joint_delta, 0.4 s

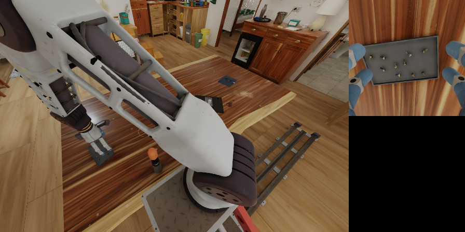R joints -34 44 107 -2 29 -148, 717 303 837, 1 -2 -100, -100 -7 -1, 97, tips 18 -58 147, 18 55 147, -18 55 147, -18 -55 147. Torso joints 442. Base. Head -34 50. Camera 261 147 1408, 53 -36 -77, -56 -83 0

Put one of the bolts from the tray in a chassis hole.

R482505496474503460473t500511500i500482492m500483493r500518491 B500500500
